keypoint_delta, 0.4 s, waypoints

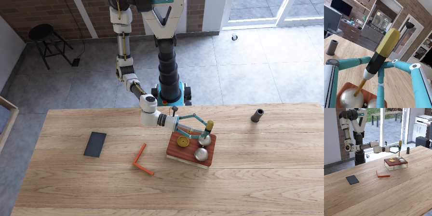R 141 836 344, 96 6 -27, -27 -1 -96, 18, tips 0 -24 198, 4 11 195, -3 11 195. Base. Camera 1808, -8 86 50, 100 9 0

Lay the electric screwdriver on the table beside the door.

R500494499498501497501501505t500531489i480480487m520479487 B500500500
